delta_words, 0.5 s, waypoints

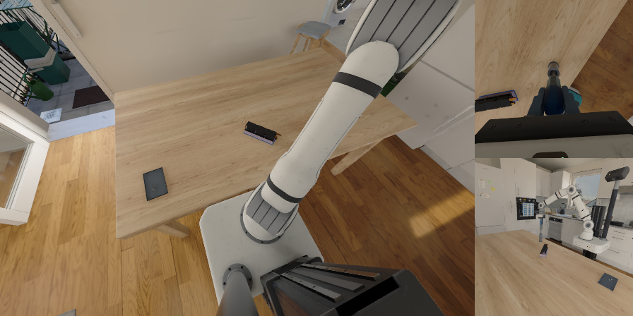R 439 509 542, 1 100 0, 82 0 -57, 29. Base. Camera 1504, 0 86 51, 100 0 0

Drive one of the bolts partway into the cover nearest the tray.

R left 1 up 66 close 28
